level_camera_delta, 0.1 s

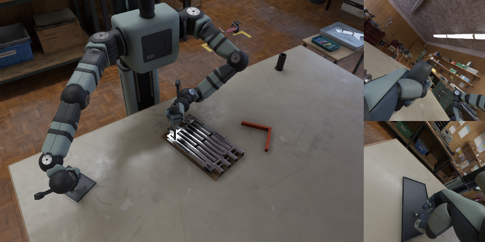R -384 911 560, 0 100 0, -23 0 97, 4, tips 14 27 90, 15 52 92, 5 36 62, -8 34 55. L -63 760 761, -83 -10 -54, -55 8 83, 0, tips 31 -55 86, 16 -28 62, 5 -27 61, -7 -24 57. Base. Camera 939, 1 71 70, 100 -1 0

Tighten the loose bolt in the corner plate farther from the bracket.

R500500500500500500501t500500500i500500500m500500499r500500500 L500504501t498493496i502492482m500490485r499488489 B500500500
